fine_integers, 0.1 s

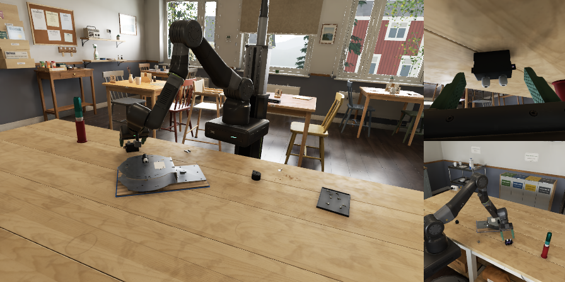R 533 -272 808, -32 -58 -74, 87 -49 1, 83. Base. Camera 1258 608 1227, -80 -50 -34, -55 84 5
53289,-27190,80845,22779,13248,-8677,8294,0,0,0

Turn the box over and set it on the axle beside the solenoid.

53024,-27402,80417,22806,13300,-8725,8294,0,0,0
